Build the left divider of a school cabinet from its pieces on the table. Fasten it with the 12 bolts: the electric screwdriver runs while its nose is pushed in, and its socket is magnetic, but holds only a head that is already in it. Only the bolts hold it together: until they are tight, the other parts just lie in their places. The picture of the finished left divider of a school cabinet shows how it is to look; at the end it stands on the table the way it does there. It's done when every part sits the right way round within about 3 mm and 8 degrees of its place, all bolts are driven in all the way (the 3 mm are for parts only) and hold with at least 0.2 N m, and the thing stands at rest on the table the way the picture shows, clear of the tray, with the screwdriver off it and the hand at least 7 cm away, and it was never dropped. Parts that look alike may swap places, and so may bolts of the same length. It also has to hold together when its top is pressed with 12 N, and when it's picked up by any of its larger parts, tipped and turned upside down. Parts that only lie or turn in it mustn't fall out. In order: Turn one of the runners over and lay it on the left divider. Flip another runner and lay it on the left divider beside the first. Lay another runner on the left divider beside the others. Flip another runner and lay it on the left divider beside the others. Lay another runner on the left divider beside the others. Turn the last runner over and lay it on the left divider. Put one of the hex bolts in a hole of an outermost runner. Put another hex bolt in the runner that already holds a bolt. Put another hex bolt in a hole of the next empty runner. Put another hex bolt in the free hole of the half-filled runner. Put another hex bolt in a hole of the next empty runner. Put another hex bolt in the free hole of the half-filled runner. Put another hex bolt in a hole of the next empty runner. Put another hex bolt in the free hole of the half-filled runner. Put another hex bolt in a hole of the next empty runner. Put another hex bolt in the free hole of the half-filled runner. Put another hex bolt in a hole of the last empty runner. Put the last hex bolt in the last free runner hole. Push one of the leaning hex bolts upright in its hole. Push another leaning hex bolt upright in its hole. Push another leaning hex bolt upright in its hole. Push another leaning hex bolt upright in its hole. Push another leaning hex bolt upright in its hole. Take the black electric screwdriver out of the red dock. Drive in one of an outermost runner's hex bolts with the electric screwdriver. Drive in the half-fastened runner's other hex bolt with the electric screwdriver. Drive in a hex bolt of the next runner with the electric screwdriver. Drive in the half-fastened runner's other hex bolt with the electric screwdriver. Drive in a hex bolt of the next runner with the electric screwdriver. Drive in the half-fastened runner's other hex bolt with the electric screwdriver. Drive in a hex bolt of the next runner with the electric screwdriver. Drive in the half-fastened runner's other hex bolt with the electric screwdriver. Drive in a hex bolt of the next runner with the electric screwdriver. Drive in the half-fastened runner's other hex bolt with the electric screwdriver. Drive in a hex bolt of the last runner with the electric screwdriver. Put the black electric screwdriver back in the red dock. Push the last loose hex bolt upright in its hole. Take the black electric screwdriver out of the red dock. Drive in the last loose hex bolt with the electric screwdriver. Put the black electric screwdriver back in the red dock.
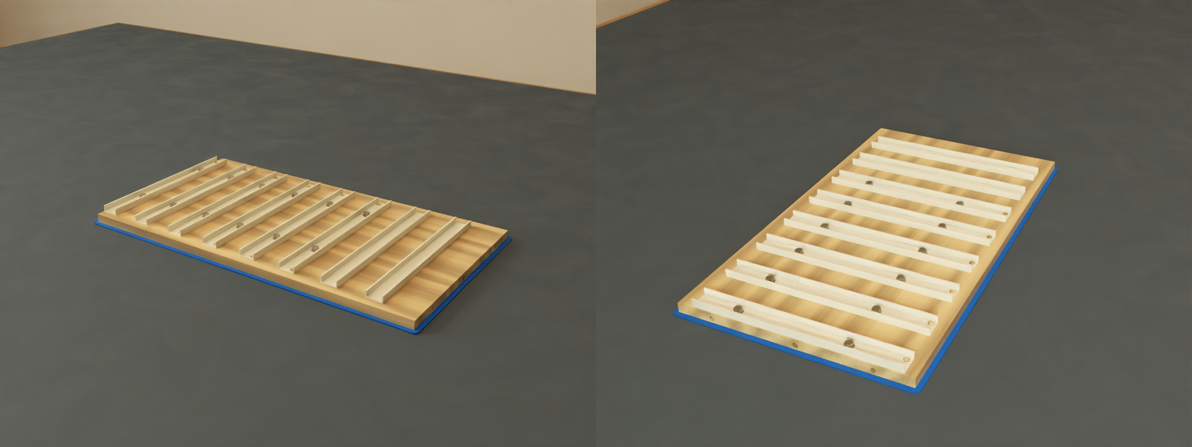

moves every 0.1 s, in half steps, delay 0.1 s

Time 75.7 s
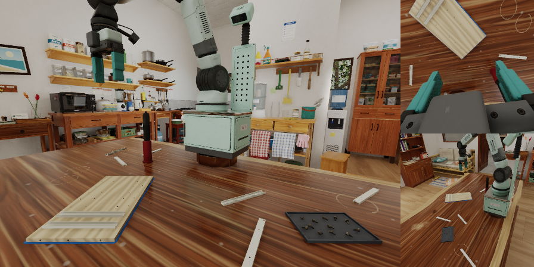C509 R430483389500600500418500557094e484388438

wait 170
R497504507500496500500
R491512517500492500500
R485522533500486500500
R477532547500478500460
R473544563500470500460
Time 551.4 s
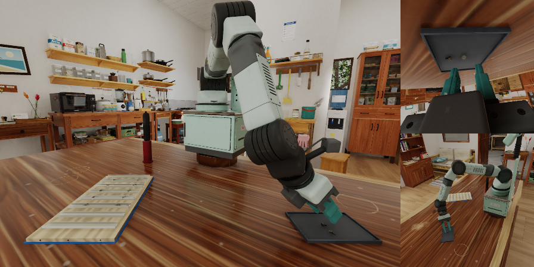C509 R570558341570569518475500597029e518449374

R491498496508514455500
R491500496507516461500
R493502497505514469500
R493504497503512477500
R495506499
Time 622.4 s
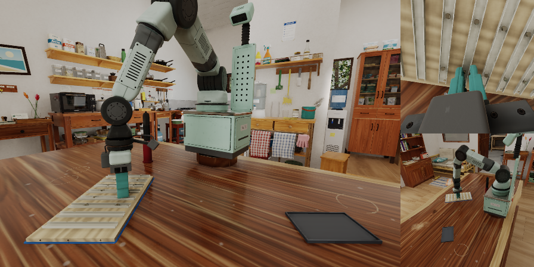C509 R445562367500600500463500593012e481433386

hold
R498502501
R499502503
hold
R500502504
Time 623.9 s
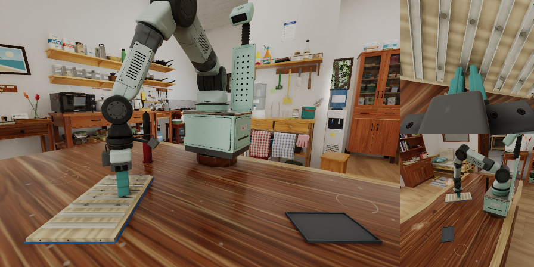C509 R445562368500600500463500593012e480432387

hold
hold
hold
hold
R500498500
R498492501500502500500
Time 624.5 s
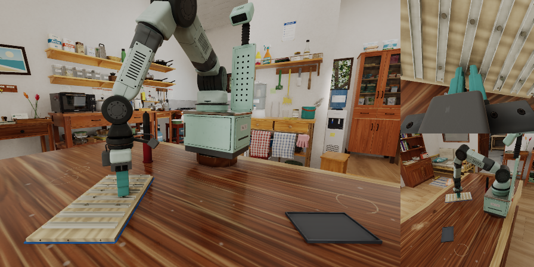C509 R445562368500600500463500593012e480432387

R497484502500504500500
R494468506500510500500
R492452510500516500540
R485434514500522500540
R481422519502528499540
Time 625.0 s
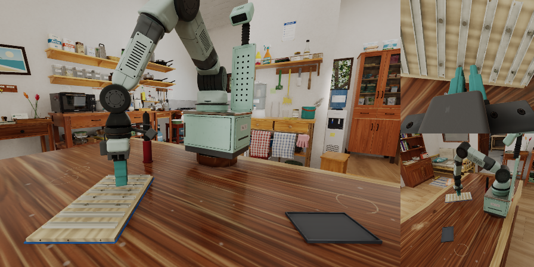C509 R443553370500600500472500596012e482427389

R479418520502532499540e530454519
R478416518500534500540
R481424516500532500540
R485436514500526500536
R487456510500518500500
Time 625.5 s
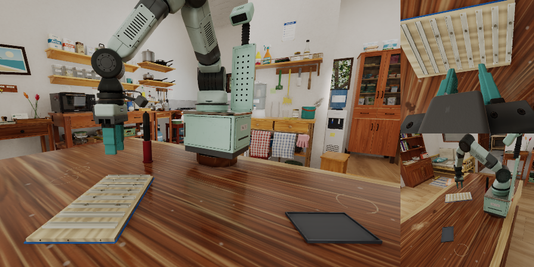C509 R437530375500600500503500600052e490412397

R490472506500512500500
R495486503
R498496501502502499500
hold
R500502500500500500500
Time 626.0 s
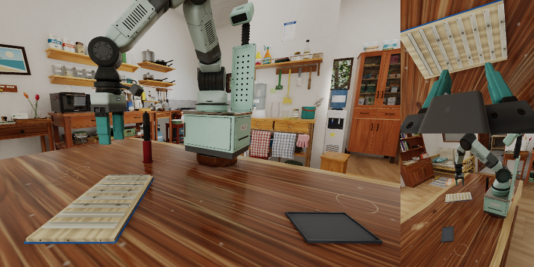C509 R436526376500600500509500600060e491411398

hold
hold
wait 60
R498496504
R491492512500498500500
R484484528500494500500
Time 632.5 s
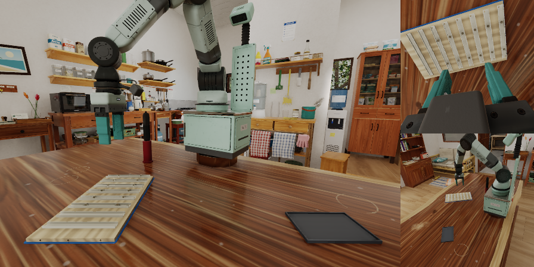C509 R435525377500600500508500600060e490410398

R477474544500490500500
R469466561500488500500
R464462575500486500500e483470541
R465464582500484500500
R467464585500484500500
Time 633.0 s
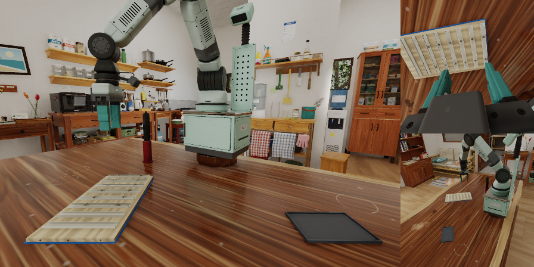C509 R428517392500600500497500600060e487404406

R474466588500482500500
R482468597500482500500
R491470598502482499500
R500468598502482499500
R510468599500482500500
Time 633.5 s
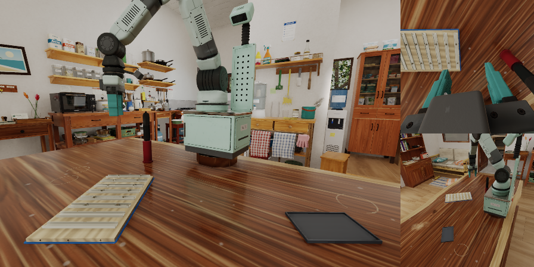C509 R423509417500600500481500598060e482396421

R522474594500482500500
R531480591503482501500
R541482592503482501500
R545488583500484500500
R544496574500486500500
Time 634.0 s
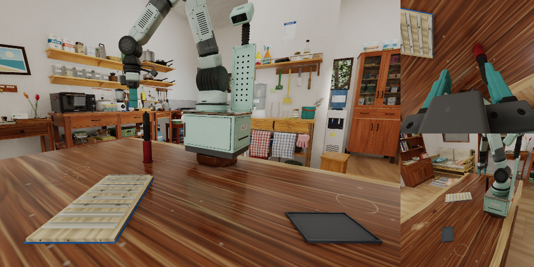C509 R431502442500600500464500593060e487386439

R538500559502490499500
R527500537502494499500
R514500520502496499500
R506500506
hold
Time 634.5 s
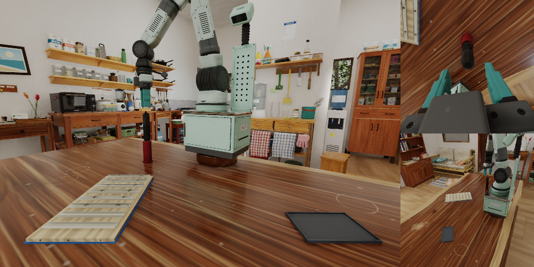C509 R438502454500600500457500590060e493383449

R500500500
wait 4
R500502500
R500506500
R498514501
R497532499
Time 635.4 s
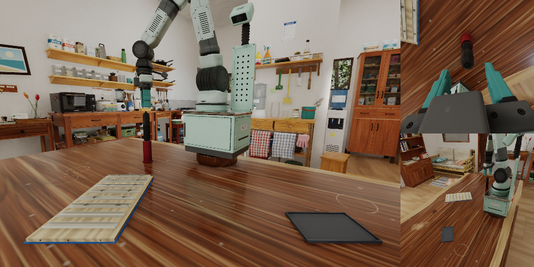C509 R438503454500600500457500590060e492383449

R497548499
R498562501e443526467
R499568503498500501488
R499566503
R498552504500500500484
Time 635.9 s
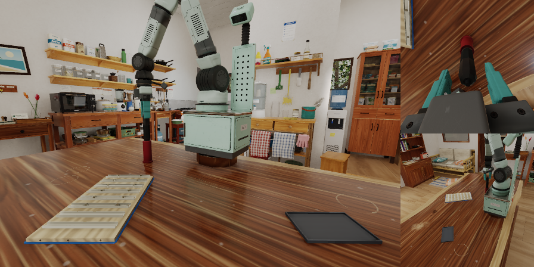C509 R438518454500600500457500590055e476390442

R498532501
R500514500
R500506500
hold
hold
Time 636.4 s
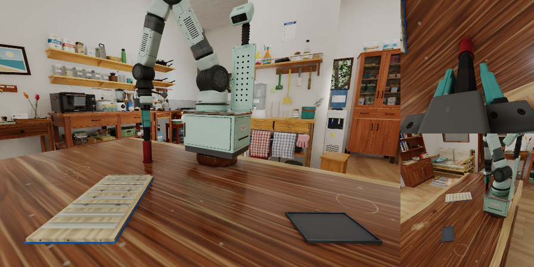C509 R437525454500600500457500590044e471393441

R500500500500500500460
R500500500500500500460
R500500500500500500460
R500498500500500500469
hold
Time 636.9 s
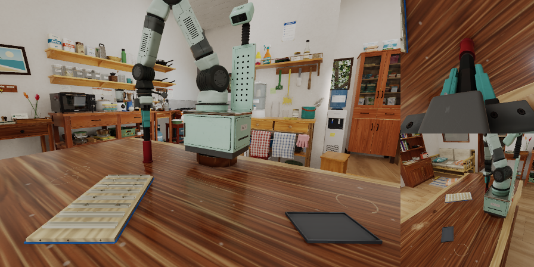C509 R438525454501600499457501590029e471393442

hold
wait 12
R500488500
R499474498
R502450496
R504430500
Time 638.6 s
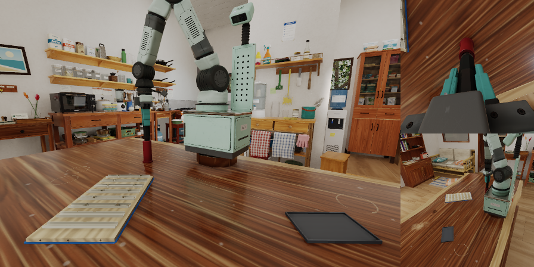C509 R438522454500600500457500590029e473391441

R501414502
R498406501
R499406498
R501418495500498500500
R503436477500492500500
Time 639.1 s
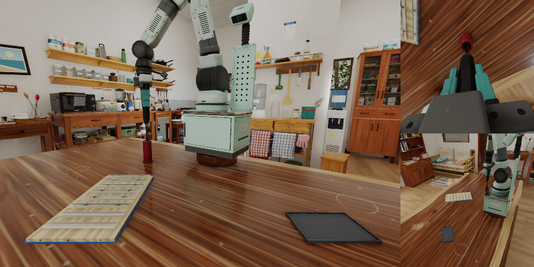C509 R438500454500600500457500590029e494382450

R502460457500486500500
R505492434500480500500
R506520417500474500500
R508542404500468500500
R507552403498468501500
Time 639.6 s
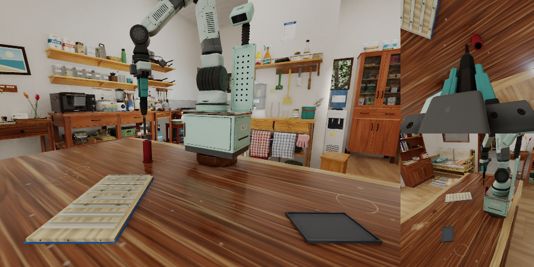C509 R439493441500600501444500583029e500381453

R509560406498468501500e470524415
R509562413500470500500
R507564419500472500500
R507562426500474500500
R504556441500480500500
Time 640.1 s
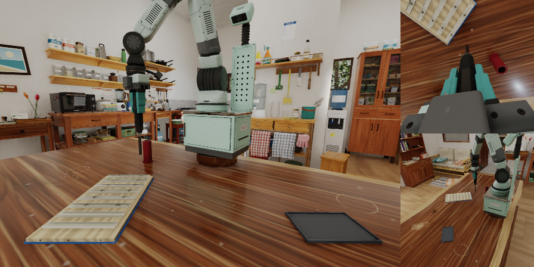C509 R441509416500600501423500564029e492388431

R501544460498486501500
R500530477
R498516489
R499506498
R500500500
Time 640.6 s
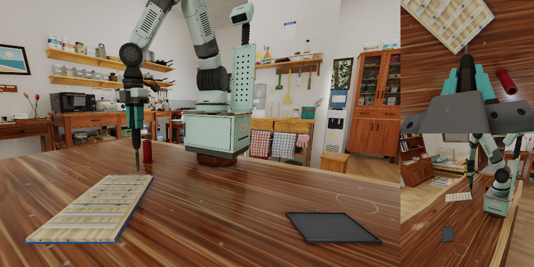C509 R442520406500600500416500555029e486394421

hold
hold
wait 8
R507500496
R514500492
R515502491
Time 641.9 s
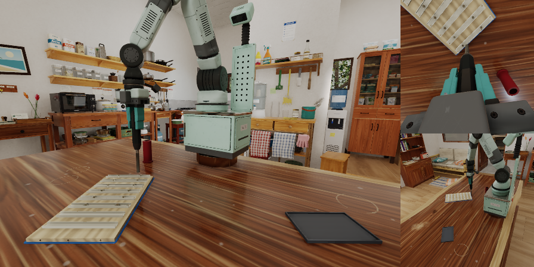C509 R443520406500600500416500555029e486394421

R514502492499498498500
R509504495
R503504498500500500500
hold
hold
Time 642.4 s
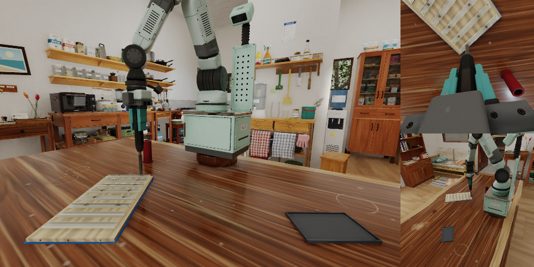C509 R446522404500600500416500554029e487394420

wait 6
R500500500
hold
R498500501
R498500501
hold
R502500499
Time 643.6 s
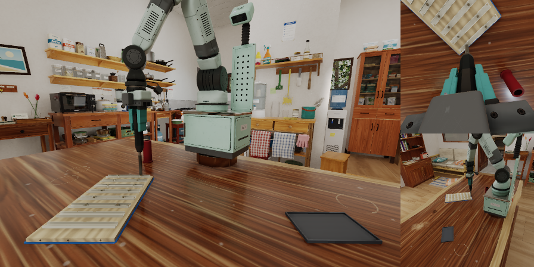C509 R445522404500600500416500554029e486395420

R501502497
hold
R499500498
hold
hold
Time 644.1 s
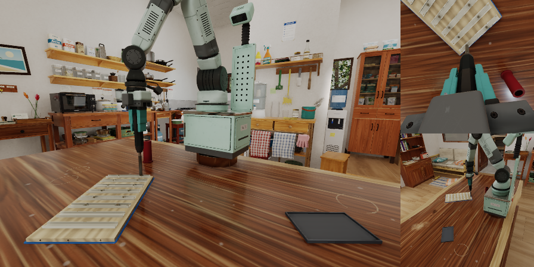C509 R445522404500600500416500554029e486395420

R500502500
R500506500
R500508500
R500510500
R500510500
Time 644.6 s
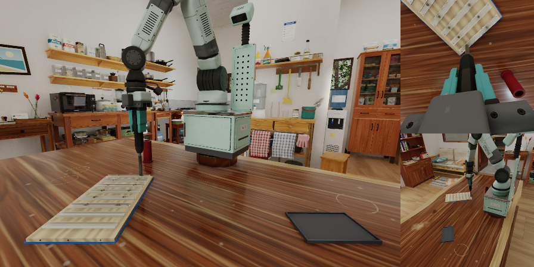C509 R445523404501600500416501554028e486395419

R501508502
hold
R501506502
hold
hold
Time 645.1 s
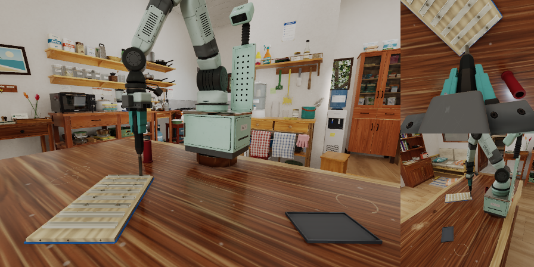C509 R445524404500600500416500554029e485395419

R503506501
hold
R500506500
R500506500
hold
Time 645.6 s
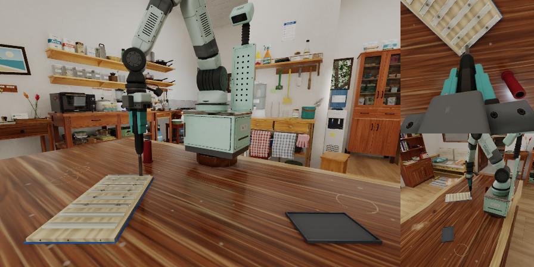C509 R445524404500600500416500554029e485396419

R503506501
hold
hold
R500506500
hold
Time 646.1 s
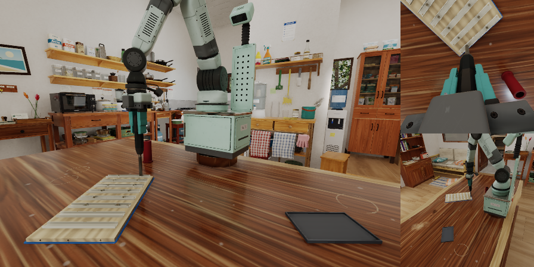C509 R445524404500600500416500554029e485396419

hold
hold
hold
hold
hold
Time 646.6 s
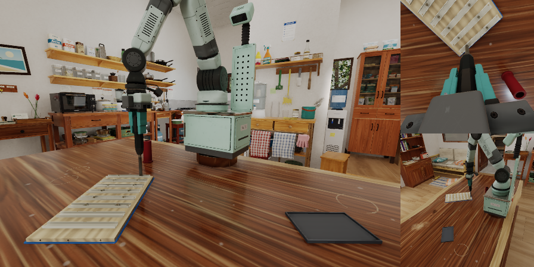C509 R445524404500600500416500554029e485396419

hold
hold
hold
hold
hold
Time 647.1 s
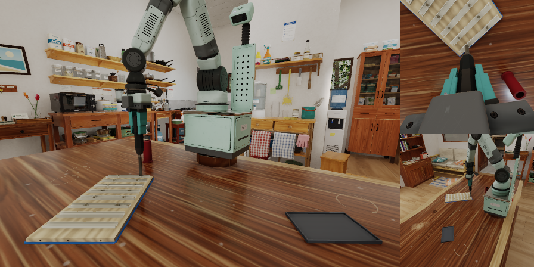C509 R445524404500600500416500554029e485396419

hold
hold
hold
hold
hold
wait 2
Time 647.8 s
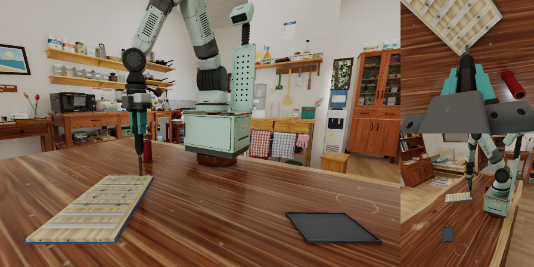C509 R445524404500600500416500554029e485396419

hold
hold
hold
R498500501501500497500
R491498501500500493500
R473500502499500479500
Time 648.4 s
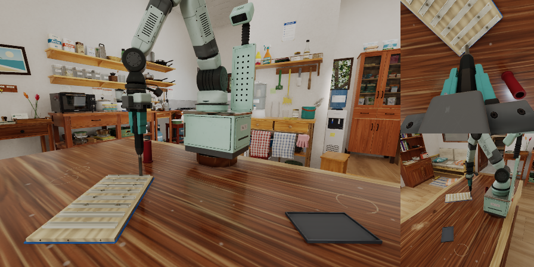C509 R445524404501600500416501554029e485396419

R455504503499500468500
R445506502499500463500
R445510502501500462500
R447514501501500462500
R454514502499500468500
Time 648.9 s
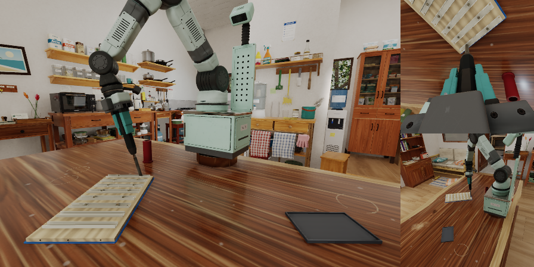C509 R434525404530596500420525554029e467406418

R474508499500500481500
R492498498
R499490498
R501488502
R503490501
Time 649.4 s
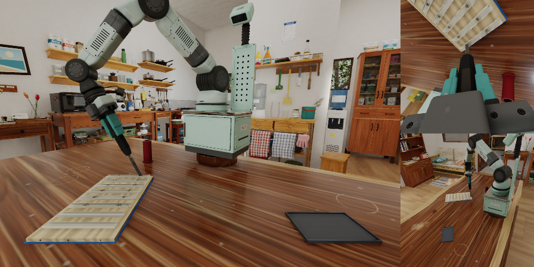C509 R428526404544590500425537554029e457415417

hold
hold
hold
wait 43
R499492498500500507500
R498482497500500516500
